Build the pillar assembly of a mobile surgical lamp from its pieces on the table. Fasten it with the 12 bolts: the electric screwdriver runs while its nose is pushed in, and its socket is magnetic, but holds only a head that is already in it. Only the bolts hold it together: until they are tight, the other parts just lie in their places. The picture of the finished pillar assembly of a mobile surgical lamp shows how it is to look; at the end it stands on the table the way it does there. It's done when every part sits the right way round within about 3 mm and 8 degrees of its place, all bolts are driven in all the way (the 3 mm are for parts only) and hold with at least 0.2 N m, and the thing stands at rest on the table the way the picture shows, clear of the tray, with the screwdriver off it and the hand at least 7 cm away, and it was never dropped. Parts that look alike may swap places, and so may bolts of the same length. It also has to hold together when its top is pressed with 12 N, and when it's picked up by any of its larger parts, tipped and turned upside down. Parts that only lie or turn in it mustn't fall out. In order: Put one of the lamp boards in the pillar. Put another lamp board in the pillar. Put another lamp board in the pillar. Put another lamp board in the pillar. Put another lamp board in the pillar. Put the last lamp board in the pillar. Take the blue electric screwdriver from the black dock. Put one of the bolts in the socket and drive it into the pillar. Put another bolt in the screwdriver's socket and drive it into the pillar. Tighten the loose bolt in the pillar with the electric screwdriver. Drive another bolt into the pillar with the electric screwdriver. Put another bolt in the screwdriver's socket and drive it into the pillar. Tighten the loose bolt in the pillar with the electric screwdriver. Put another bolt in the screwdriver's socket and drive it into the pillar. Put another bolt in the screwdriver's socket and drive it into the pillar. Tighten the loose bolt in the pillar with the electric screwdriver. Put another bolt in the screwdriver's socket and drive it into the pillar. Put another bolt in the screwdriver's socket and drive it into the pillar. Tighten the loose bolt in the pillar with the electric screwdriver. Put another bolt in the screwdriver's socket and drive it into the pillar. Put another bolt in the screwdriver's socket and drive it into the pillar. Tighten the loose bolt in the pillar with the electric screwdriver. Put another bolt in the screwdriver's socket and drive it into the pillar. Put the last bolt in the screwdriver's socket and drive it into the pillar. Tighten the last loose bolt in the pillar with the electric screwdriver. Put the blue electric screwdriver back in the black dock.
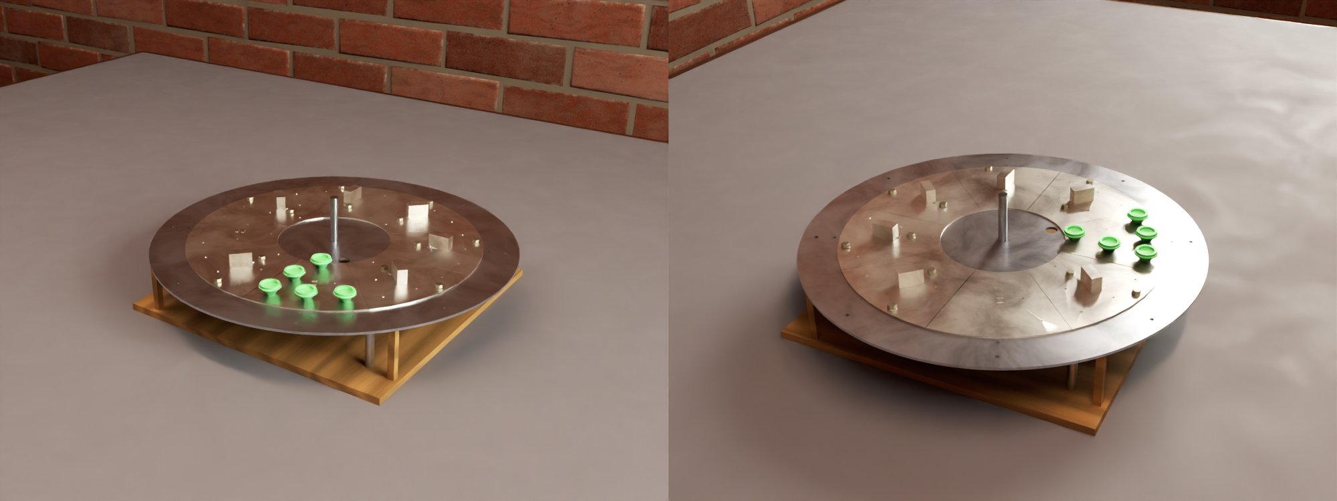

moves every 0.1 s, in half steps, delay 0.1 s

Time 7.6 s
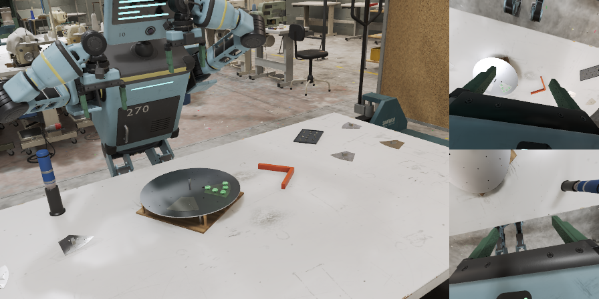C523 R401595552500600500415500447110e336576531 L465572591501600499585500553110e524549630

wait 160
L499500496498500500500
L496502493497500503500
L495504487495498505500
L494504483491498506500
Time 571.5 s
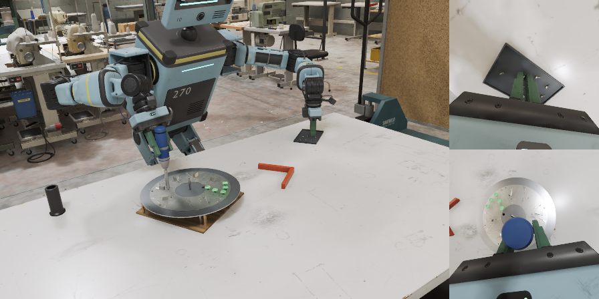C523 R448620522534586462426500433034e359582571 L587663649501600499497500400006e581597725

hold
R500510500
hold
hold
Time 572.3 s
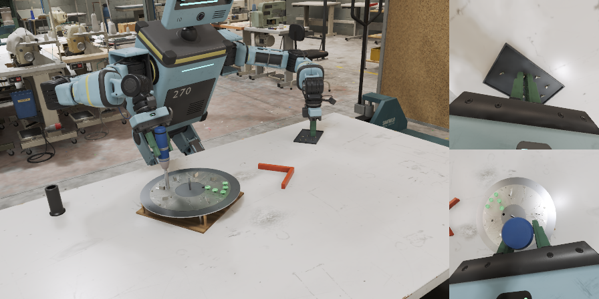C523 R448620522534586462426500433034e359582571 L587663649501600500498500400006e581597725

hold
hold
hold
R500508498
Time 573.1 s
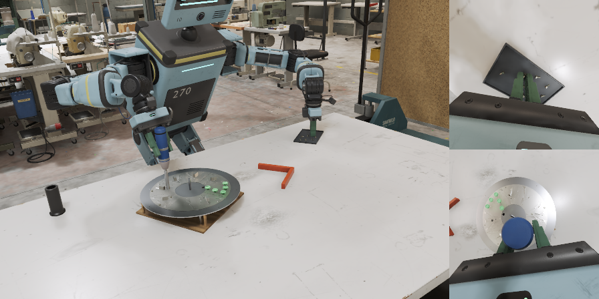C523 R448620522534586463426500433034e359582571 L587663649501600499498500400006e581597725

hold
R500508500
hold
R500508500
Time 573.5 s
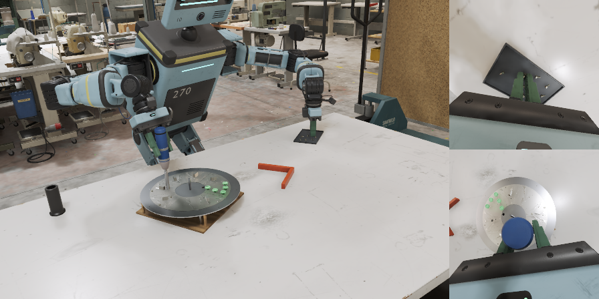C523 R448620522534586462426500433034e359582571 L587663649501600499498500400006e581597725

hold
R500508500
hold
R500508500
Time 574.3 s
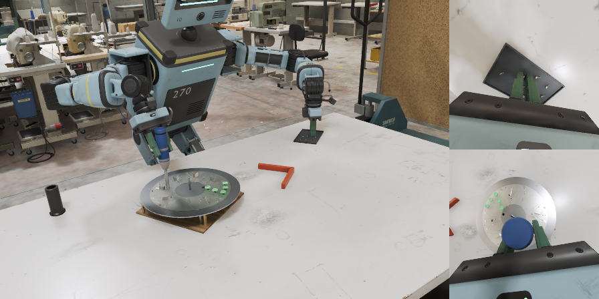C523 R448620522534586462426500433034e358582571 L587663649501600500498500400006e581597725

R500500500
R500502500
hold
hold
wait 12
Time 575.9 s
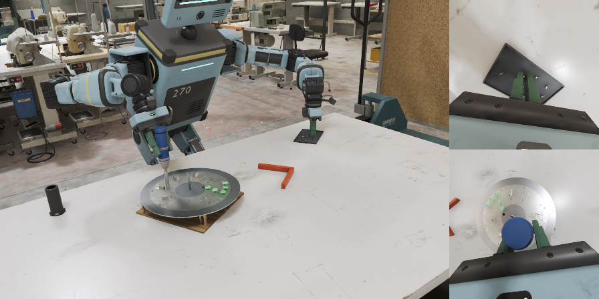C523 R448620522534586462426500433034e358581571 L587663649501600500498500400007e581596725

hold
hold
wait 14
R502498500 L502494500
R502496498 L502488502
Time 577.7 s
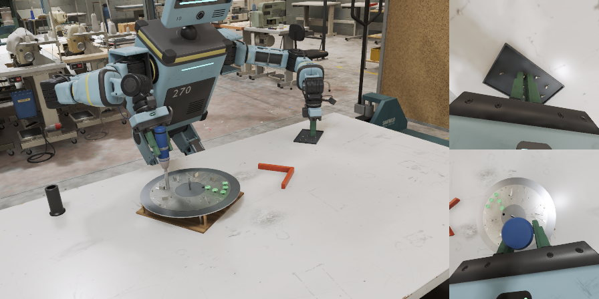C523 R448620522534586462426500433034e358581571 L587663649501600500498500400007e581596725

R500494498 L507492503
R500490500 L510502506
R500486500 L507508505
R500482500 L503510503500500500507
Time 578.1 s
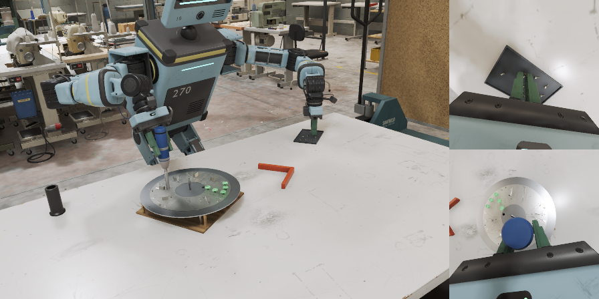C523 R449620522533587463426500433034e359581570 L588662649501600500497500400007e581596726

R498476502
R494470501
R472474496
R451486490
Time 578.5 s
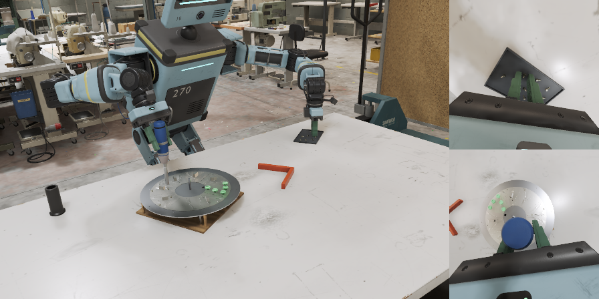C523 R448615522534587463426500433034e359580570 L588663650501600500497500400014e581596726

R446496489
R457504491
R474512495
R487518499
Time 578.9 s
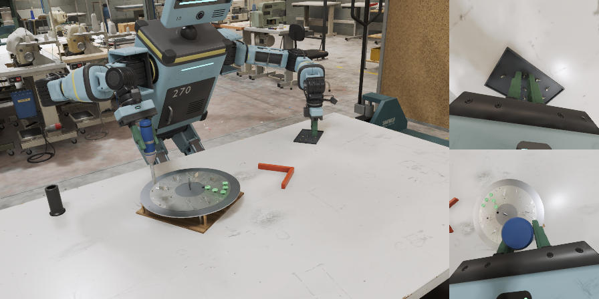C523 R438614520534586463426500433034e352580575 L588663650501600500497500400014e581596726

R496518501
R500514500
hold
R500500500
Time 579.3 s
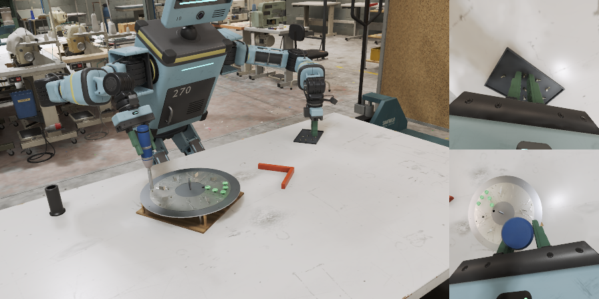C523 R437618519534587463426500433034e351581576 L588663650501600500497500400014e581596726

hold
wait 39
L500496500
R498502500 L500488500
R498504500 L498478500500500500496
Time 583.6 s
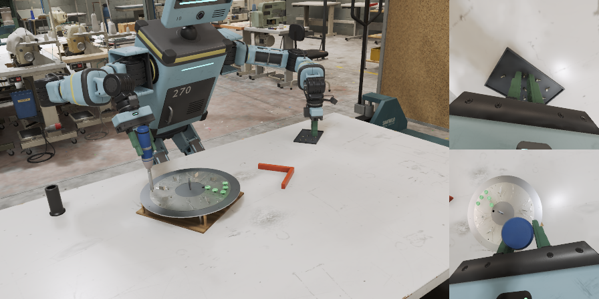C523 R437618519534587463426500433034e351581576 L588663650501600500497500400014e581596726

R498504498 L494466499
R500502500 L492472500
R500502502 L492498502
R501502504 L494516501
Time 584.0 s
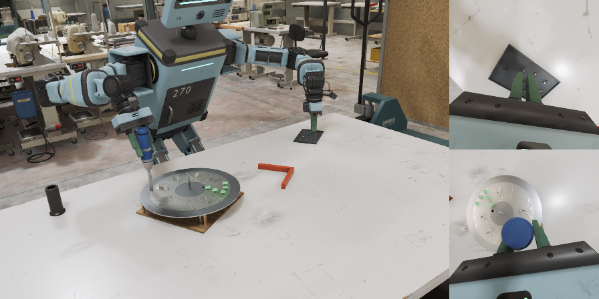C523 R436619519534586463426500433034e351581577 L587657649501600499497499400009e581594726

R499502504 L498518500
L500512500
R496502501
hold
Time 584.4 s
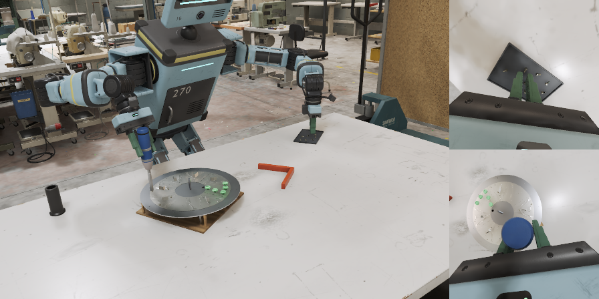C523 R436619520534586462426500433034e350581577 L586660650501600500497500400009e581595726

R498502498
R500502498
R502502498
hold
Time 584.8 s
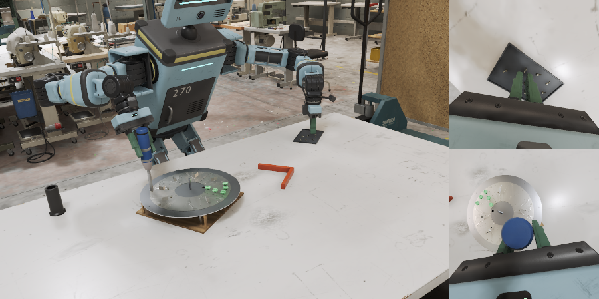C523 R436619520534586463426501433034e350581577 L586660650501600500497500400009e581595726

hold
R500500500
hold
hold
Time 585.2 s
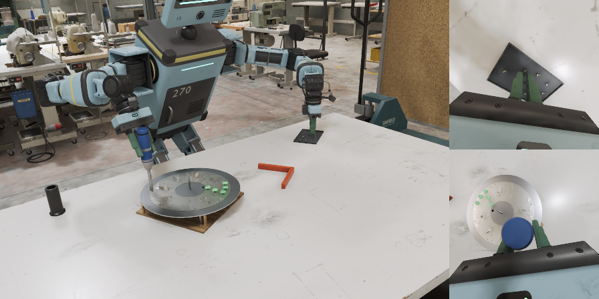C523 R436619519534586463426500433034e350581577 L586660650501600500497500400009e581595726

hold
hold
hold
hold
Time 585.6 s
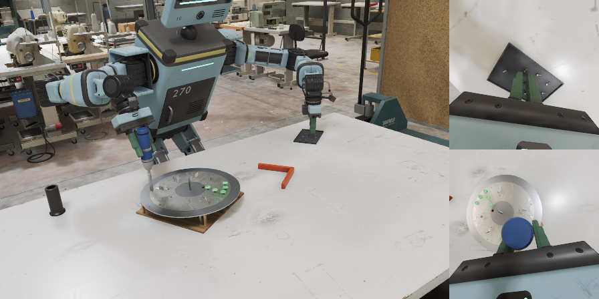C523 R436619519534586463426500433034e350581577 L586660650501600500497500400009e581595726

hold
hold
hold
L500500500
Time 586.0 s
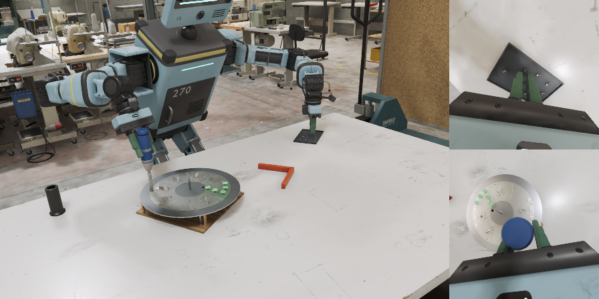C523 R436619519534587463426500433034e350581577 L586660650501600500497500400009e581595726

hold
hold
hold
hold
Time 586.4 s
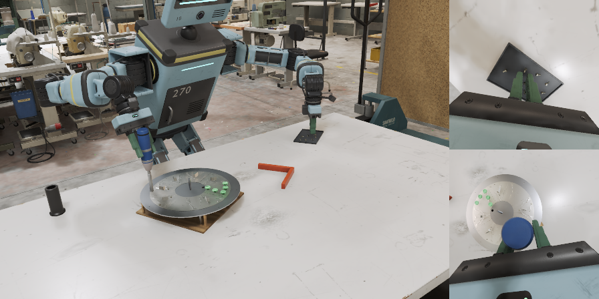C523 R436619519534587463426500433034e351581577 L586660650501600500497500400009e581595726

hold
hold
hold
hold
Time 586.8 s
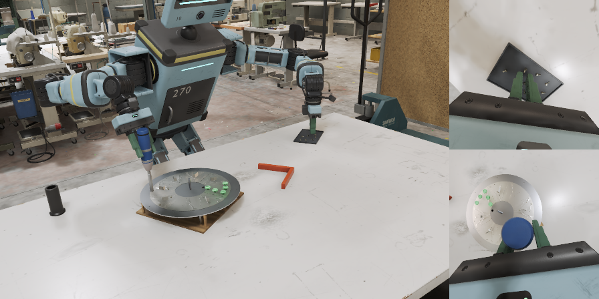C523 R436619519534587463426500433034e351581577 L586660650501600500497500400009e581595726

hold
hold
hold
hold
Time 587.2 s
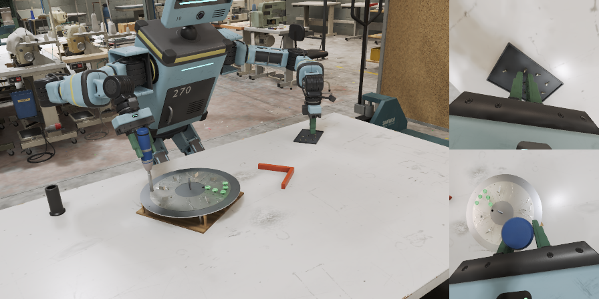C523 R436619519534587463426500433034e351581577 L586660650501600500497500400009e581595726

hold
hold
hold
R498498502
hold
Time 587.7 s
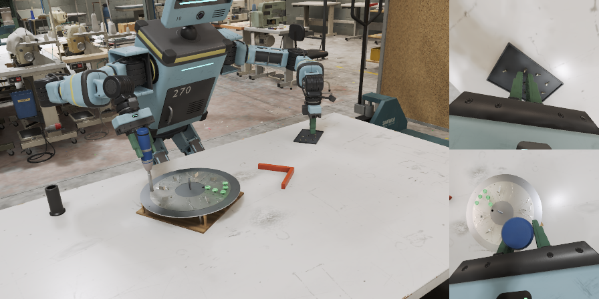C523 R436619519534587463426500433034e351581577 L586660650501600500497500400009e581595726

hold
hold
hold
hold
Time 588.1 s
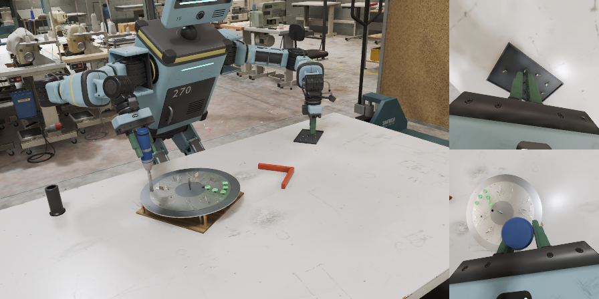C523 R436619520534586463426500433034e350581577 L586660650501600500497500400009e581595726

hold
hold
hold
hold
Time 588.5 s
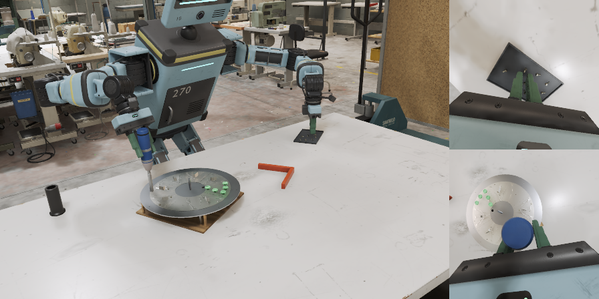C523 R436619520534586463426500433034e350581577 L586660650501600500497500400009e581595726

hold
hold
hold
hold
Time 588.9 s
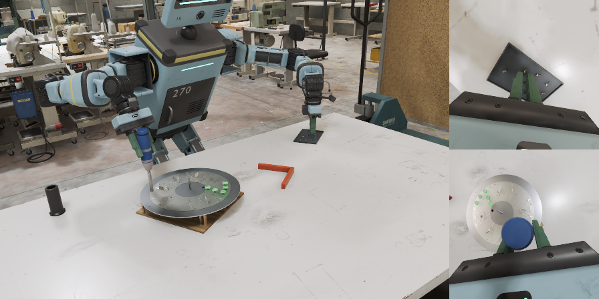C523 R436619520534586463426500433034e350581577 L586660650501600500497500400009e581595726

hold
hold
hold
L500502500500502500500
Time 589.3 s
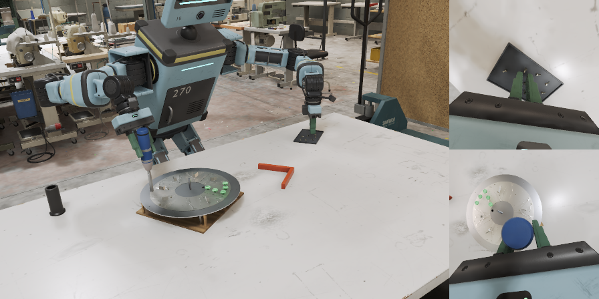C523 R436619520534586463426500433034e350581577 L586660650501600500497500400009e581595726

R500502500 L500506502500510500500
R500504500 L500512502500514500500
R498508500 L500512502500510500500
R498510500 L500510502500506500500
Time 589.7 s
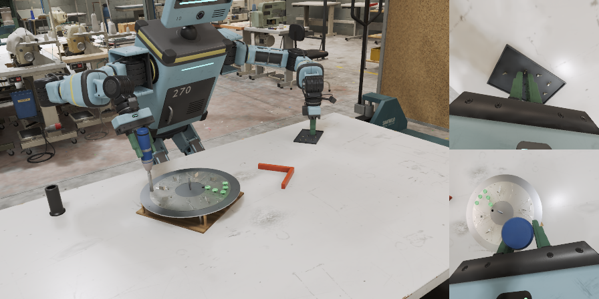C523 R436619520534586463426500433034e350581577 L587662650501600500491500400009e581596726

L500508500
R500508500 L502506500
hold
R500508500
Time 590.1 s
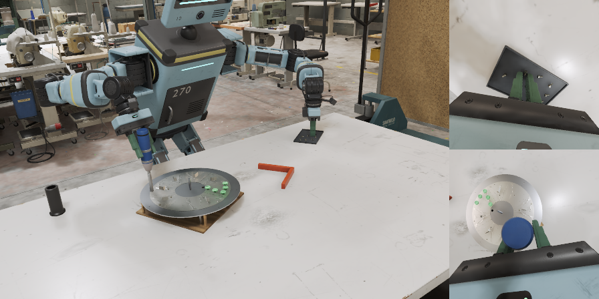C523 R436620520534586462426500433034e350581577 L587663650501600500489500401009e581596726

R500508500 L500502500
hold
R500508500
hold
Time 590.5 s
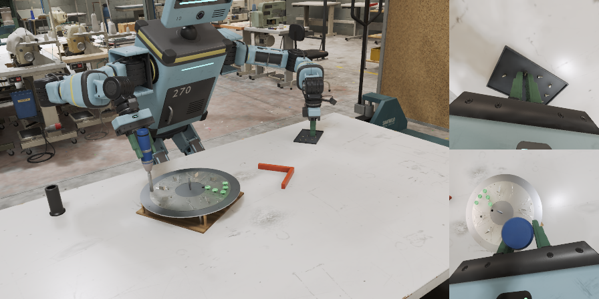C523 R436620520534586462426500433034e350581577 L587663650501600499489500401009e581596726

R500508500
hold
R500510500
hold
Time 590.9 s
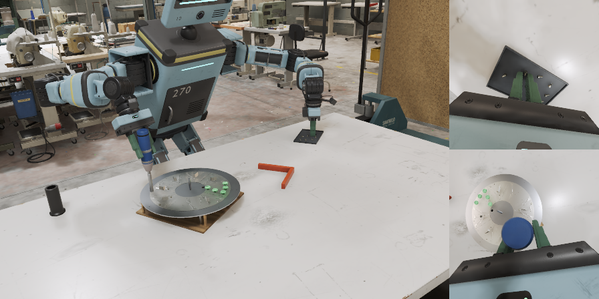C523 R436620520534586462426500433034e350581577 L587663650501600499489500401009e581596726

hold
hold
hold
hold
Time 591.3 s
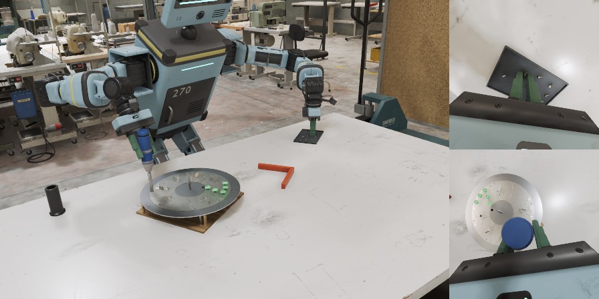C523 R436620520534586463426500432034e350581577 L587663650501600499489499401009e581596726

hold
hold
R500504500
R500502500
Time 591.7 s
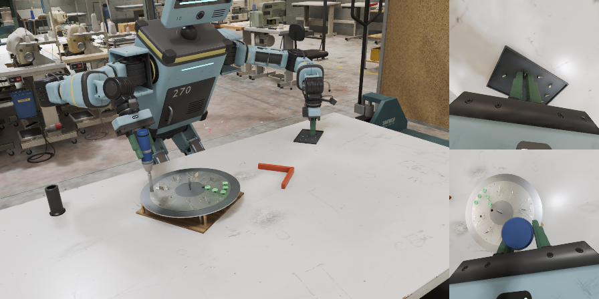C523 R436620520534586462426500433034e350581577 L587663650501600499489499401009e581596726

R500500500
R500498498
hold
hold
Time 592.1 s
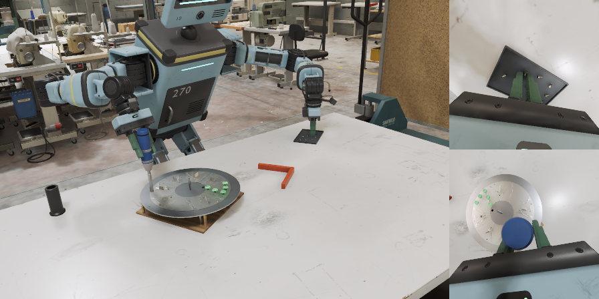C523 R436620519534586463426500433034e350581577 L587663650501600500489500401009e581596726

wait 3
R498500500
hold
hold
R500500500
hold
hold
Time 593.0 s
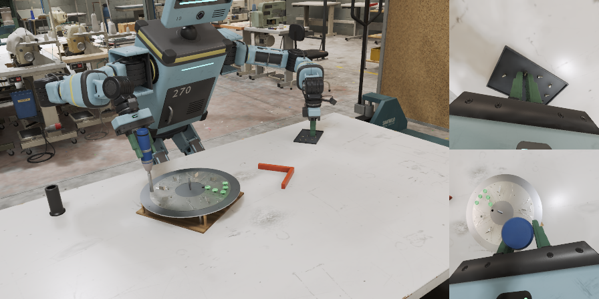C523 R436620520534586463426501433034e350581577 L587663650501600500489500401009e581596726

hold
hold
hold
hold
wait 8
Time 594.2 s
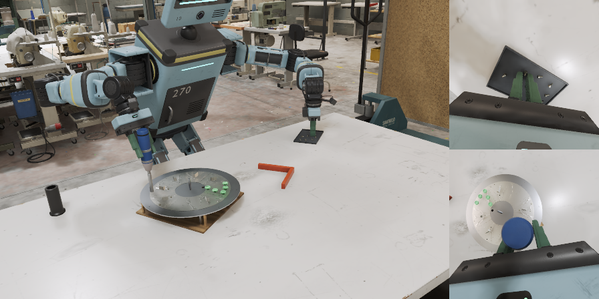C523 R436620520534586463426500433034e350581577 L587663650501600500489500401009e581596726

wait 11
L500502500500500500503
L500502500500500500503
R502498502 L500502500500500500495
hold
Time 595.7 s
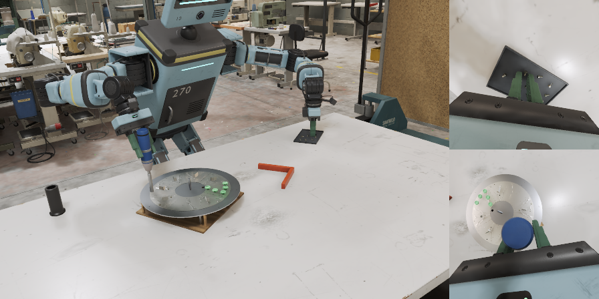C523 R436620519534586463426500433034e350581577 L587663650501600500489500401012e581596726

R502496502
R502494500
hold
R500494502 L502502498
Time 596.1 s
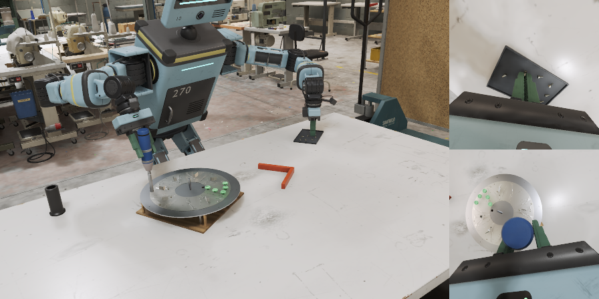C523 R436620519533587463426500433034e351581577 L587663650501600500489500401004e581596726

R499494504
R498494502 L503502497
L504502499
R500496500 L506502499
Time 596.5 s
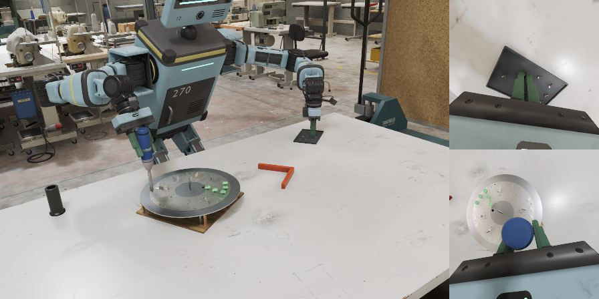C523 R436619520534587463426500433034e350581577 L587663650500600500489500401004e581596726

R502496500
hold
hold
L502502502500500500495
